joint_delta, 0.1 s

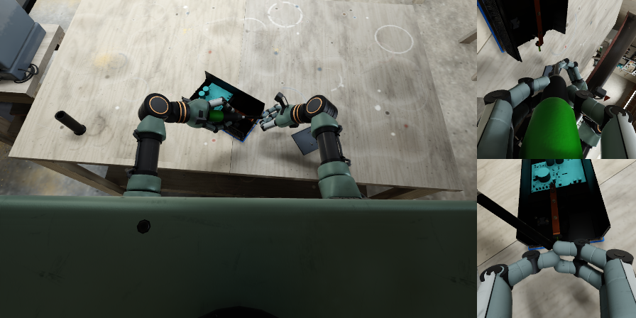R joints 11 -1 72 40 -66 27, 548 -85 97, 31 61 -73, 81 -57 -13, 0, tips 0 -5 128, 12 5 130, -12 4 130. L joints 4 -3 90 51 -75 125, 507 38 186, 29 -78 -55, 51 -36 78, 20, tips 0 19 145, 12 -16 146, -12 -19 146. Torso joints 855. Base. Camera 110 1 830, 36 0 -93, 1 -100 0

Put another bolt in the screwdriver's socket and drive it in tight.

R501503496503501498500t500501500i500499500m500499499 L500500501500499501485t500470485i500526487m500527488 B500500500
